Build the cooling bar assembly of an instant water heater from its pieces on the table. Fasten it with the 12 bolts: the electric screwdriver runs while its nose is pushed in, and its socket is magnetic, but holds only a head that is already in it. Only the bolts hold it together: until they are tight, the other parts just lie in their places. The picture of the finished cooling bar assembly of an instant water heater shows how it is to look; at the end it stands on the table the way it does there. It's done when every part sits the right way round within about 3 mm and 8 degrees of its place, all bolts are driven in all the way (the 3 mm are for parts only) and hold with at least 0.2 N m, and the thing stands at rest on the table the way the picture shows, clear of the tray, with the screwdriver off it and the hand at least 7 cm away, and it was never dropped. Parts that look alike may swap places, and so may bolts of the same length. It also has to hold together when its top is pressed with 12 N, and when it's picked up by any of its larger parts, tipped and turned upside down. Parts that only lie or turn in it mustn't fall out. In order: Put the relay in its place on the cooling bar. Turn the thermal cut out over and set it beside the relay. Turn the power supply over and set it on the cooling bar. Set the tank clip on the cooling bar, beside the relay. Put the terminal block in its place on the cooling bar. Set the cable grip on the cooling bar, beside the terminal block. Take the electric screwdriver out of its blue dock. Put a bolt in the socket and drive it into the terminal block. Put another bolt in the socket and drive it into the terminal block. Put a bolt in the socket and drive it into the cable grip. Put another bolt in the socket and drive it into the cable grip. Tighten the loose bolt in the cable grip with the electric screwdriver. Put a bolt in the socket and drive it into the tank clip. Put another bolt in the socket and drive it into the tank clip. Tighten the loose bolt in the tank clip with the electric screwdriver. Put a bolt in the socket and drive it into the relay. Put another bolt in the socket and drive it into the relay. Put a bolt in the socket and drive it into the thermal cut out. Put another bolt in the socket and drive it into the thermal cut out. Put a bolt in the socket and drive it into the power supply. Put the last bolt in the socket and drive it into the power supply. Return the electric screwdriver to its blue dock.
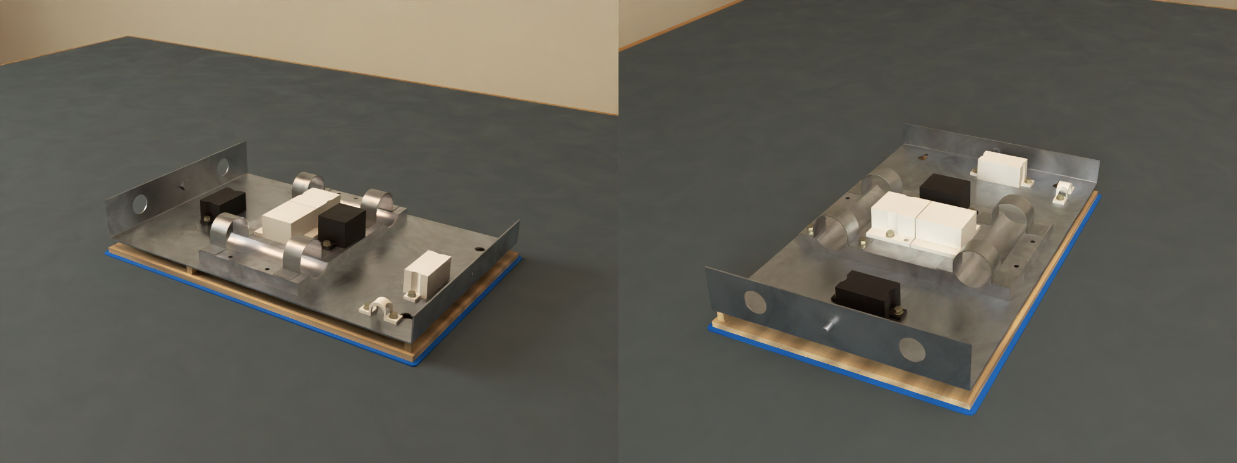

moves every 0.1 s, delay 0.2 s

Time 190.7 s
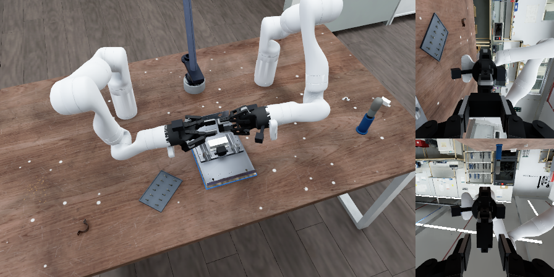C552 R507718432598484512488502599038e415654404 L516717430402520490480402497038e584631474

R473505491500499507500 L502499500
R471505486501498513500 L504499501
R468508481502498519507 L506500502
R468510478502498523500e511446537 L506502504501500497500
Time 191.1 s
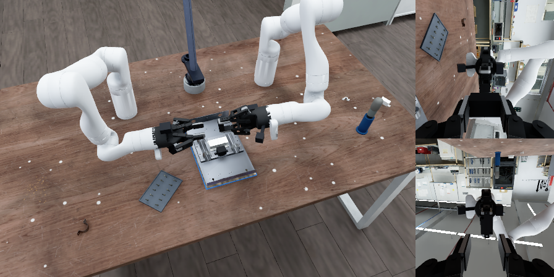C552 R496721429599491513487500599038e407651406 L516716430402520490480402497038e584630474

R469510478502498525500e530450538 L504505507502500494500
R472510478502497525500e540458537 L501507510502500492500
R471511475502497526500e542467534 L498512514503500488500
R471512474502498527500e544476530 L496515517504499484500
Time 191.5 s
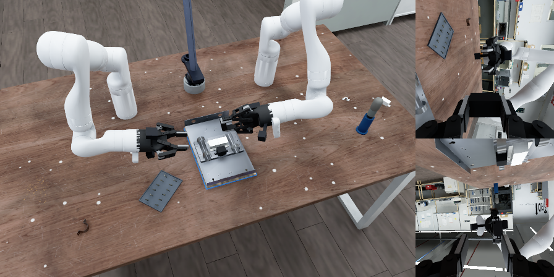C552 R482725420596522515486492599044e411631420 L518718432404525491475403495038e584628476

R471512473502498528500e545483526 L494519521505499481500
R471512475502498529500e540488523 L493523524506499477500
R471511475502499529500 L491526526506499475500
R473511476501499527500 L491524524505498475500
